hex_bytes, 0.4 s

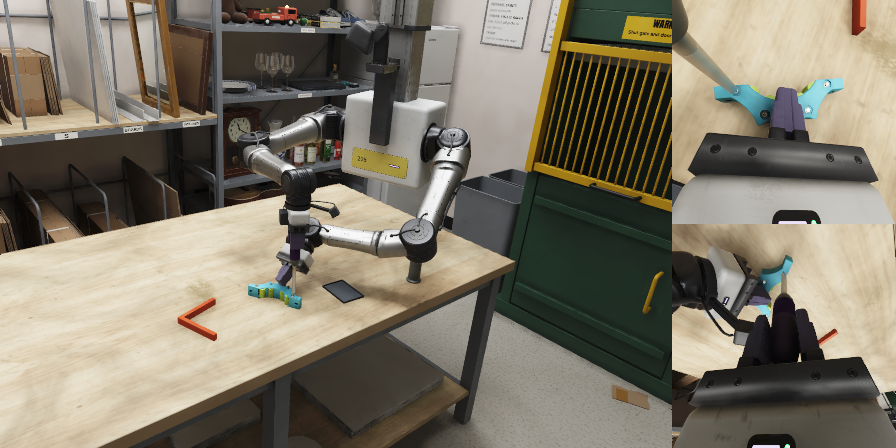R -66 626 1332, 0 100 0, 22 0 -98, 29. L -105 774 1379, -45 62 -64, -82 0 58, 0. Base. Camera 834, 3 39 92, 100 -7 0

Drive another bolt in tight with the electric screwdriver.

80680281B800800800FFF7D27FF826800800800FFF800800800
